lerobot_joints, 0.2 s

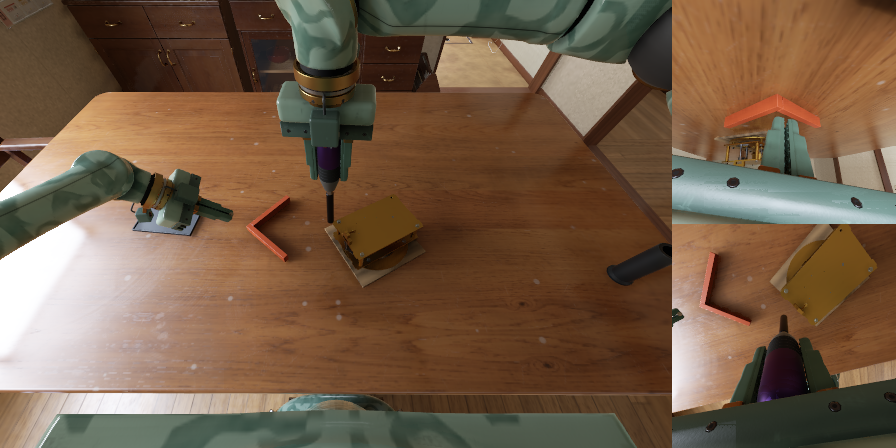R joints 116 11 -95 92 -108 106 -129, 459 10 258, -1 0 -100, -7 -100 0, 34. L joints 58 59 -63 91 126 -65 116, 520 249 64, 15 -67 -73, 98 1 19, 3. Torso joints 271. Base. Head 0 55. Camera 167 0 535, 57 0 -82, 0 -100 0
{"right_j1.pos": 115.8, "right_j2.pos": 10.7, "right_j3.pos": -94.7, "right_j4.pos": 92.4, "right_j5.pos": -108.3, "right_j6.pos": 106.2, "right_j7.pos": -128.7, "right_grip.pos": 31, "left_j1.pos": 57.8, "left_j2.pos": 59.5, "left_j3.pos": -62.8, "left_j4.pos": 90.9, "left_j5.pos": 126.3, "left_j6.pos": -64.6, "left_j7.pos": 116.3, "left_grip.pos": 2, "t1.pos": 270.8, "forward.pos": 0.0, "left.pos": 0.0, "turn_left.pos": 0.0, "pan.pos": -0.1, "tilt.pos": 55.0}

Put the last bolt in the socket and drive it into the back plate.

{"right_j1.pos": 117.0, "right_j2.pos": 6.0, "right_j3.pos": -95.4, "right_j4.pos": 84.8, "right_j5.pos": -107.4, "right_j6.pos": 106.8, "right_j7.pos": -134.3, "right_grip.pos": 0, "left_j1.pos": 52.5, "left_j2.pos": 57.4, "left_j3.pos": -60.0, "left_j4.pos": 93.9, "left_j5.pos": 130.5, "left_j6.pos": -56.7, "left_j7.pos": 113.6, "left_grip.pos": 0, "t1.pos": 270.9, "forward.pos": 0.0, "left.pos": 0.0, "turn_left.pos": 0.0, "pan.pos": 0.0, "tilt.pos": 55.0}
